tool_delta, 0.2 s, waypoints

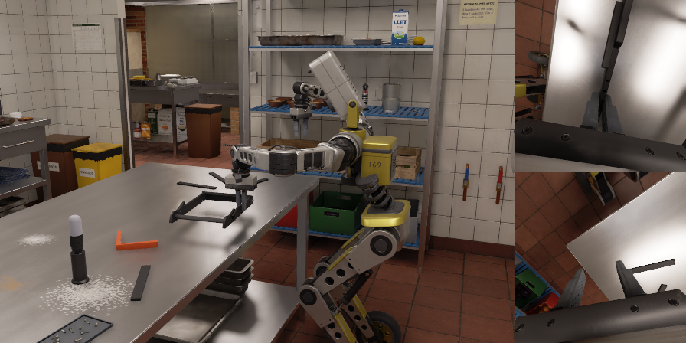R 200 417 2400, 1 100 0, -67 1 -74, 50. L -62 603 1874, 0 100 -1, -95 0 30, 8. Base. Camera 653, 0 24 97, 100 1 0

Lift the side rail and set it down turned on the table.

R500500499498500501500 L511479517500500508492 B500500500
